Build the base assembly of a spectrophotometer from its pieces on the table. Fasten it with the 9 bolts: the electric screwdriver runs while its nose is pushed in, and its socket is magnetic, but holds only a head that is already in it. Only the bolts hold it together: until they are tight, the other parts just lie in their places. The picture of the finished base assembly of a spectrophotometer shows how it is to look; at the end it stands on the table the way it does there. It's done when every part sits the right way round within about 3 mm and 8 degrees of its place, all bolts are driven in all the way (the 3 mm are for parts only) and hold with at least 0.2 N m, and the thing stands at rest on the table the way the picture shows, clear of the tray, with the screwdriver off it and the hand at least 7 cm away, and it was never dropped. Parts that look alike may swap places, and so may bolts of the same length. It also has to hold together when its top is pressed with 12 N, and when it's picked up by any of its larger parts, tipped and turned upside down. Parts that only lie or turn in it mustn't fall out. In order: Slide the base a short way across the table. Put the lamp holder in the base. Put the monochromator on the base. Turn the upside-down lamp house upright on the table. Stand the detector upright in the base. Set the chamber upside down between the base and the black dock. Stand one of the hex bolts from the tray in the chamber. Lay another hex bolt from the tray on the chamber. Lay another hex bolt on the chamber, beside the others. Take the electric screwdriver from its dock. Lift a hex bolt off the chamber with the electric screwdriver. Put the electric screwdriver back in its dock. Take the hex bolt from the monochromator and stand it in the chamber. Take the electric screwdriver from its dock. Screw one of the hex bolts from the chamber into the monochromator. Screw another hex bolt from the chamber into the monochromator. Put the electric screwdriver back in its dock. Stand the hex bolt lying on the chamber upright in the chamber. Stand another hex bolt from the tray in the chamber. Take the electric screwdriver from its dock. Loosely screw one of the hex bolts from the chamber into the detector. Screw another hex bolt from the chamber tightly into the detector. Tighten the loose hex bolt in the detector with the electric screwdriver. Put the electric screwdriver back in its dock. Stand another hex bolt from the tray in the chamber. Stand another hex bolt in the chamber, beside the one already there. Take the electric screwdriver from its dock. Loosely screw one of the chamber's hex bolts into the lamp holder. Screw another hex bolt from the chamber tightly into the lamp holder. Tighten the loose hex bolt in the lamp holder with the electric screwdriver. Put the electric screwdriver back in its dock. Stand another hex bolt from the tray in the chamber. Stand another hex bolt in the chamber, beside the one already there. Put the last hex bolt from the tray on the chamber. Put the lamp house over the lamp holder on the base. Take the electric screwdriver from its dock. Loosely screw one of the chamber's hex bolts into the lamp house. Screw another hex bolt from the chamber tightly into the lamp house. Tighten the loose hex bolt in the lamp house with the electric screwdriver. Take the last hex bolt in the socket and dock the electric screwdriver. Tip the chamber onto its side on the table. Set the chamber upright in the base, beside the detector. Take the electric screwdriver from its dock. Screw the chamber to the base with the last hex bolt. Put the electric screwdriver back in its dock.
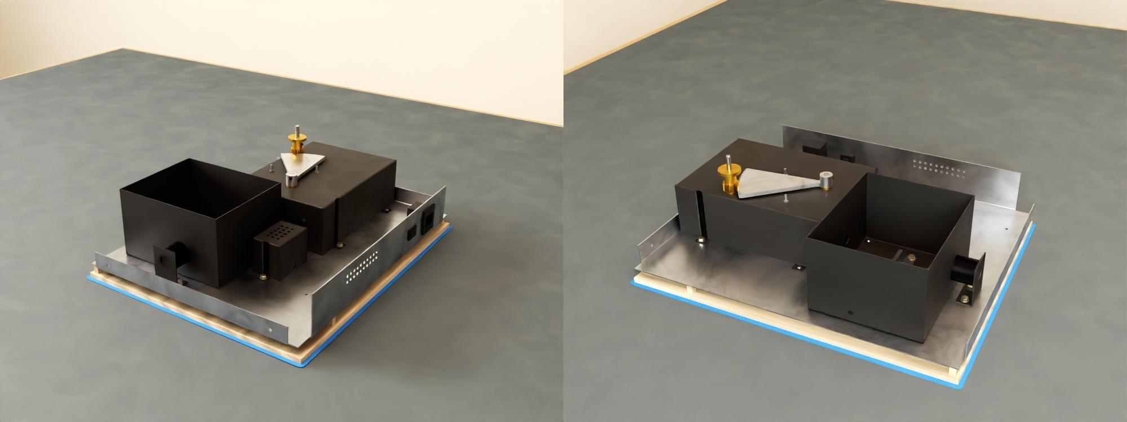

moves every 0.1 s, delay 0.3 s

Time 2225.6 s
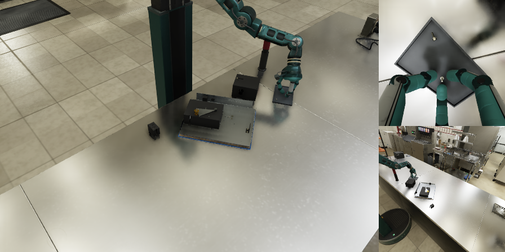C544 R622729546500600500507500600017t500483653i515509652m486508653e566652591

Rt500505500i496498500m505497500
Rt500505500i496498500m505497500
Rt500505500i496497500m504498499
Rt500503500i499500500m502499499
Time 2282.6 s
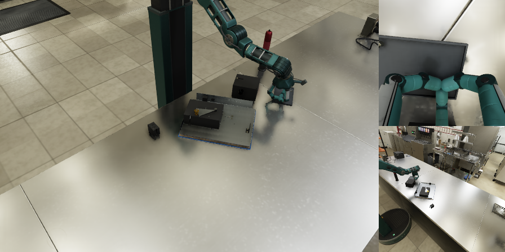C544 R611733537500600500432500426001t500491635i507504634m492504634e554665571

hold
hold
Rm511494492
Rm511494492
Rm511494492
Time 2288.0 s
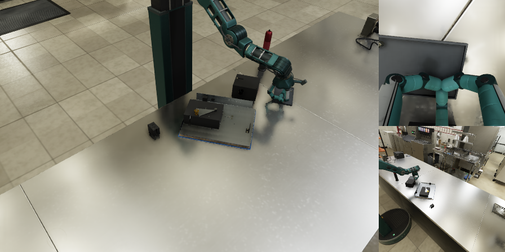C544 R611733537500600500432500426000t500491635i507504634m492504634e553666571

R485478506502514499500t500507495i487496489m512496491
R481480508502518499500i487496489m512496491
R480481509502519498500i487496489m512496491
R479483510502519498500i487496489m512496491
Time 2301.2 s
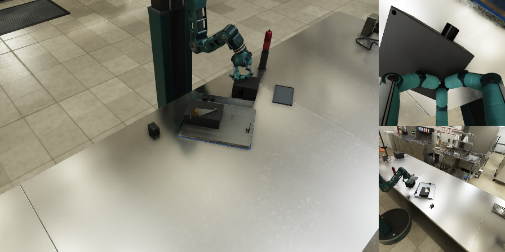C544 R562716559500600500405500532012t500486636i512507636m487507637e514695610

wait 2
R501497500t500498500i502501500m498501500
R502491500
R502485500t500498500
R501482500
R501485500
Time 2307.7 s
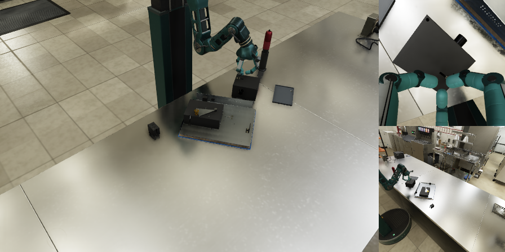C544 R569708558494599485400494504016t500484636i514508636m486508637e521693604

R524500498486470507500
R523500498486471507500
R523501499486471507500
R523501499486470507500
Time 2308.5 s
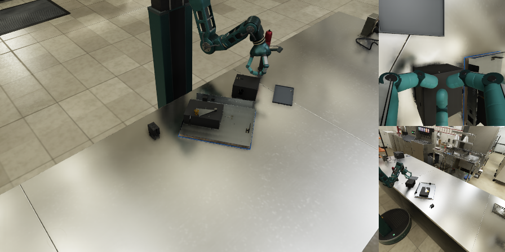C544 R589709554505582443436459435016t500484636i514508636m486508637e529692605

R519505497487470508500
R519506497487470508500
R519506497487470508500
R518506498488470509500
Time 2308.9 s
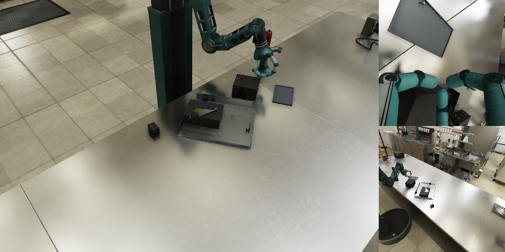C544 R598710553524571434475439425016t500484636i514508636m486508637e530692605

R518506498488470510500
R518506498488470510500
R517506498489470510500
R517505497490470511500
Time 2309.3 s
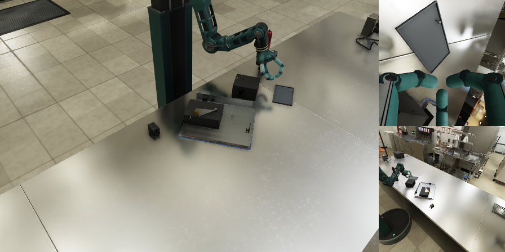C544 R606713551544564437517425436016t500484636i514508636m486508637e532691605

R517504497490470512500
R516504498491470512500
R514503499491470512500
R512502499492470513500
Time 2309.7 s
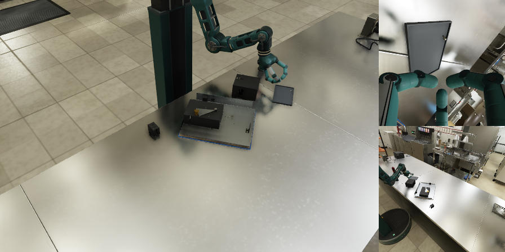C544 R614715550559564450553423464016t500484636i514508636m486508637e536689602

R511502499492470514500
R511502499492470514500
R510502499493470514500
R510502499493470514500
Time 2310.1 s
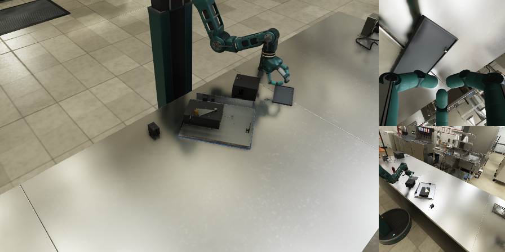C544 R620717550563571471575434502016t500484636i514508636m486508637e543686598

R509501500492470513500
R509502501492470513500
R508502501493470513500
R507503501493470513500
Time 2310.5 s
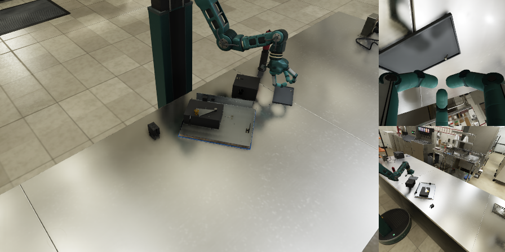C544 R624718550556582490577452543016t500484636i514508636m486508637e550681595

R507504501492470512500
R507504501492469511500
R506504501492469511500
R505505502492469511500
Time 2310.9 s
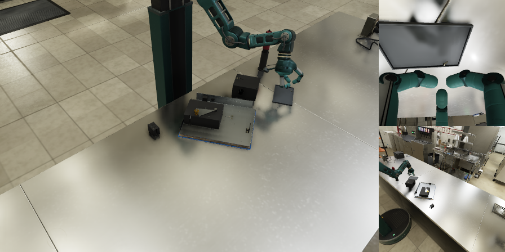C544 R627720551541591503556472578016t500484636i514508636m486508637e556676593

R505505502492469511500
R505505502492470511500
R506505502492470510500
R505505503492471510500
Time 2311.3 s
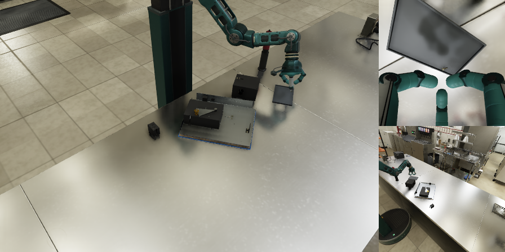C544 R629722551521597508517488598016t500484636i514508636m486508637e561673593

R503504502493475509500
R503503501495481506500
R502502501497488504500
hold
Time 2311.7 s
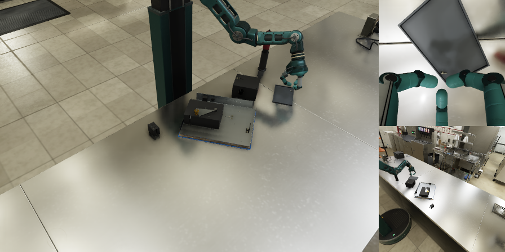C544 R630724552503600502477499597016t500484636i514508636m486508637e564671594

R500500500500499500500
hold
hold
hold
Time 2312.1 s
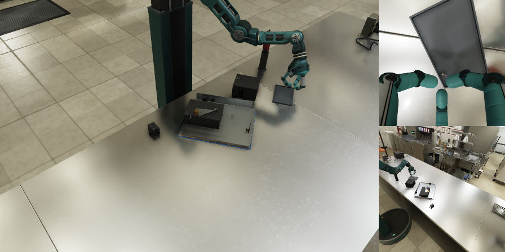C544 R631725552500600500466500594016t500484636i514508636m486508637e564670594

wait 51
R500501500499500498500m501500500
R500502500498499495500
R499505501497499492500t500501500i499499499m502499499
R498507501496498488500t500503498i496498497m504498497
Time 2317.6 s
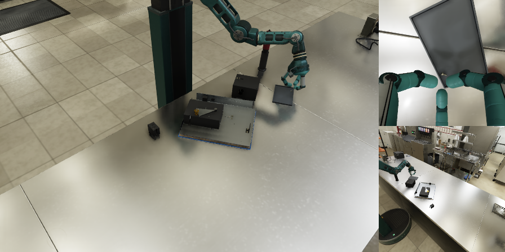C544 R631725552500600500466500594016t500484636i514508636m486508637e564671595

R498508501496498486500t500505497i493496496m507496495
R498507501496498487500t500507496i490495494m509495494
R499508501497499491500t500506497
R500510500498499495500t500497503i504502504m496503504
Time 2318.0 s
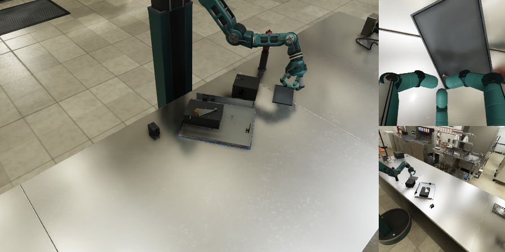C544 R631727552514599495465510593011t500486635i512507635m488507635e555679598

R500510500
R500506500500500499500
hold
hold
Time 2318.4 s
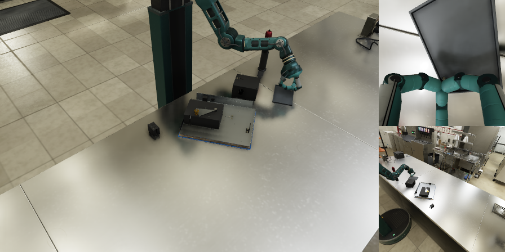C544 R631730552525596491465518592004t500489634i509505634m492505633e549683600

hold
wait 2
R500502500
R500503500
R500503500
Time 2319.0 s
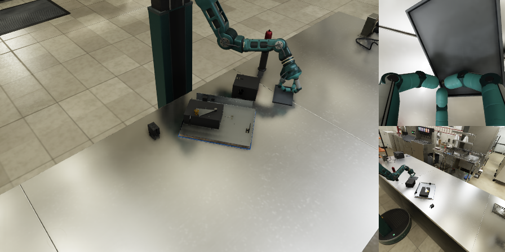C544 R631731552526596491465518592011t500486636i512507637m488507636e549683600

R500503500
hold
hold
Rt500501500
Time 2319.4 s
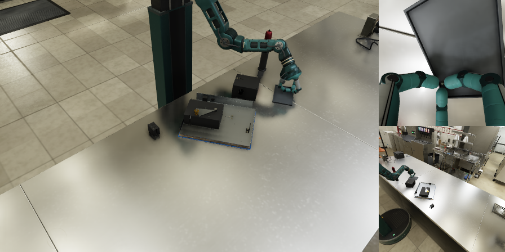C544 R631732552526596491465518592011t500486636i512507636m488507636e549683600

Rt500503499i498499499m503498499
Rt500503498i497498498m503498498
R499502501500500501500m503498498
R498502502t500499501i501500502m499500501
R498501502501500502500
R497501502501500503500i503502503
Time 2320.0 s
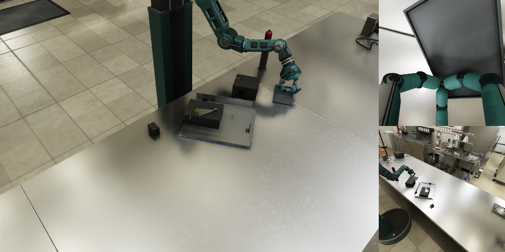C544 R631732553526596491465518592006t500488635i510505635m490506635e549683600

R497502502501500504500i503502503
R497501502502500504500
R497501501502500505500i503502502
R497501501502500505500
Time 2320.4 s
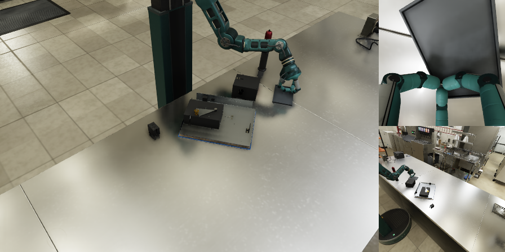C544 R630733553522597492464516592007t500487636i509505636m489506636e550682600

R498501501502500506500i503502501
R498501501502500506500
R498501502502500506500
R498501502502500507500
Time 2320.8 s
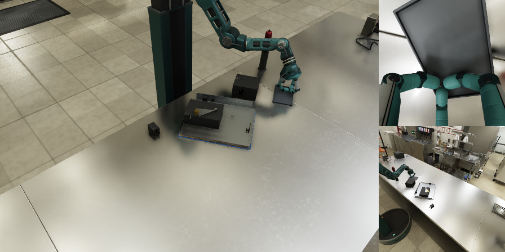C544 R628733554515599495463510592008t500487637i511506637m489506636e553680599

R498501502502500507500t500501500
R497501501502500507500t500502499i499500500
Rt500501499i499499499
R500500500t500497500i501501500m497502501
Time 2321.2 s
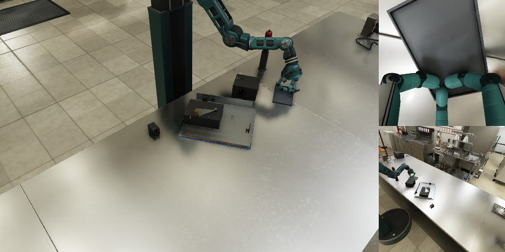C544 R627733555505600498462503593010t500486637i513507637m490506636e557677598

R500500500500500500500i502501499
Rm498501500
Ri501500500m499501500
hold
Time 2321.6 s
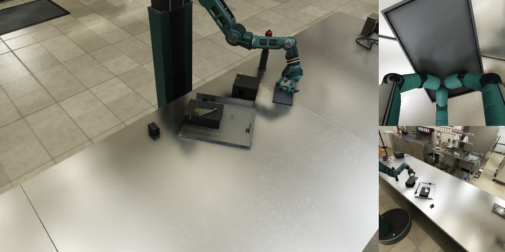C544 R626733555500600500462500593011t500486636i512507637m488507637e559676597

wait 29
Rm499501500
hold
hold
hold
hold
hold
hold
hold
hold
Rm501500500
R500499500m500500501
R500495500m500500501
R501491500t500499500m499500500
R503486499
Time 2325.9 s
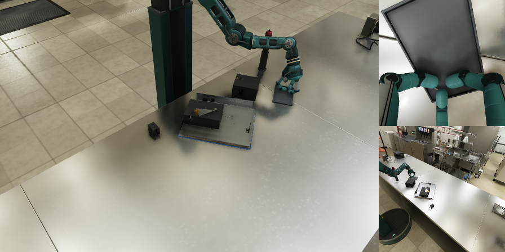C544 R626733555500600500462500593015t500484637i514508637m486508637e559676597

R505484497
R507485495
R506489495
R503494498
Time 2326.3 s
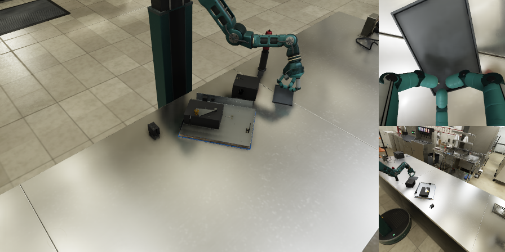C544 R628728555500600500462500593016t500484637i514508637m486508637e560675596

hold
hold
hold
hold
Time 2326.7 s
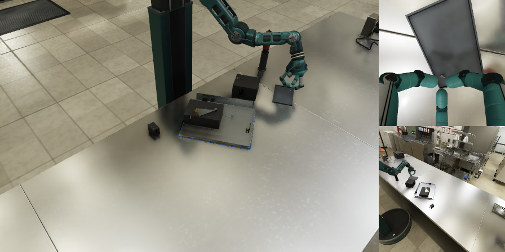C544 R629725554500600500462500593016t500484637i514508637m486508637e562673595

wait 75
R500501500500501499500t500501499i498499499m501499499
R500502500500504498500t500503498i496498498m504498498
R500505500499507496500
R501508501498510493500
R501509502498511493500t500502500i498499499m502499499
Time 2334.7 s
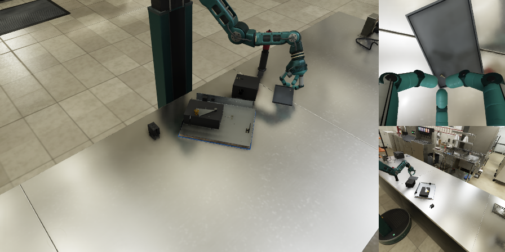C544 R629725554501600500464500593015t500484636i513507636m486508636e561673596

R500508501499510493500t500499502i502501502m499501502
R500509501499507495500m498501502
R500510500t500499501
R500509501500501500500
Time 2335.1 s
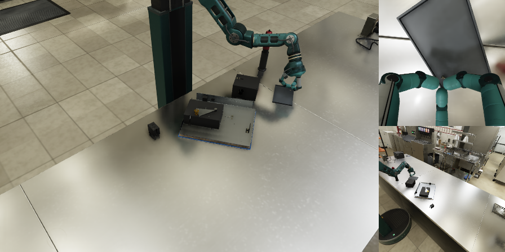C544 R630728554510599497478505597008t500487635i510506635m490506635e558676598

R500507500
hold
R500501500
hold
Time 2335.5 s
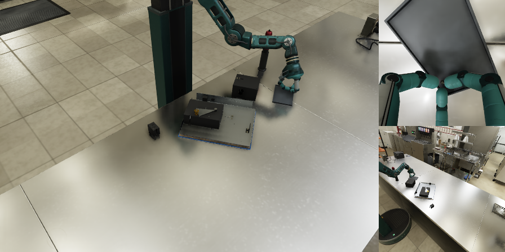C544 R630732554513599496483507598011t500486637i512507637m488507637e558677598

Rt500502500i499499500m502499500
Rt500502499i497498498m503498498
Rt500503498i496498497m504498497
Ri496498498m503498498
Rt500502499
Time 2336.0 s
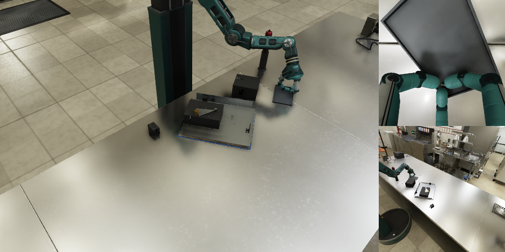C544 R630733554513599496483507598009t500487636i511506637m489506636e558677598

hold
Rt500501500
Rt500501500i499499500m501499500
hold
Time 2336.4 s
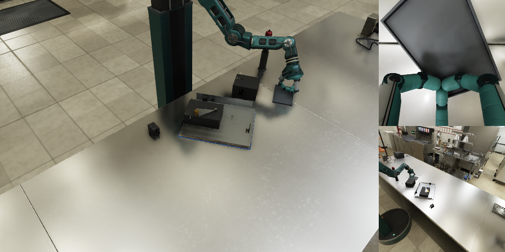C544 R630733554513599496483507598003t500489635i508504635m492505634e558677598

Rt500501500
Rt500501500m502499499
Ri498499499
Rt500501500
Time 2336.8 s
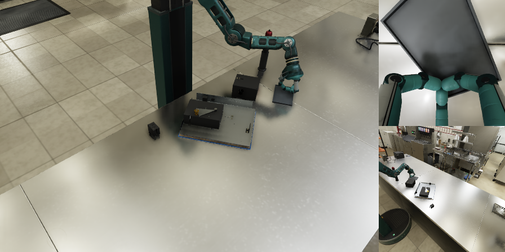C544 R630733554513599496483507598002t500490635i507504635m492505635e558677598

R499501500500500501500
R498501501501500502500
R497501501501500503500
R497501500501500504500
R497501501502500505500
